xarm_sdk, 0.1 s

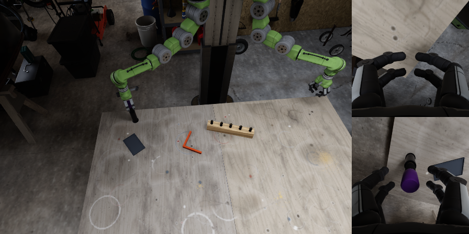R 426 -687 191, 0 0 -100, 94 34 0, 78, tips 18 -51 147, 18 43 147, -18 44 147, -18 -44 147. L 409 586 137, -1 0 -100, -86 -51 1, 16, tips 18 16 131, 18 -16 131, -18 -16 131, -18 16 131. Base. Camera 1354 -345 1286, -59 -3 -81, 5 100 -7
right.set_servo_cartesian([425.9, -687.2, 190.7, -179.8, 0.1, 109.9])
right.set_gripper_position(527)
right.move_thumb(18.4, -51.1, 147.1)
right.move_index(18.4, 43.0, 146.8)
right.move_middle(-18.4, 43.7, 146.9)
right.move_ring(-18.4, -43.9, 146.9)
left.set_servo_cartesian([408.9, 586.1, 137.4, 179.7, 0.3, -59.4])
left.set_gripper_position(108)
left.move_thumb(18.4, 15.9, 130.5)
left.move_index(18.4, -16.1, 130.9)
left.move_middle(-18.4, -15.8, 130.8)
left.move_ring(-18.4, 15.7, 130.6)
base.move(0.0, 0.0, 0.0)

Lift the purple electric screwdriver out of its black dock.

right.set_servo_cartesian([425.9, -687.5, 190.2, -179.8, 0.1, 109.8])
right.set_gripper_position(417)
right.move_thumb(18.4, -42.2, 147.1)
right.move_index(18.4, 35.1, 146.8)
right.move_middle(-18.4, 36.0, 146.9)
right.move_ring(-18.4, -36.2, 147.0)
left.set_servo_cartesian([408.9, 586.1, 137.4, 179.6, 0.2, -59.3])
left.set_gripper_position(107)
left.move_thumb(18.4, 15.5, 130.9)
left.move_index(18.4, -16.1, 130.8)
left.move_middle(-18.4, -15.8, 130.7)
left.move_ring(-18.4, 15.4, 130.6)
base.move(0.0, -0.2, 0.0)
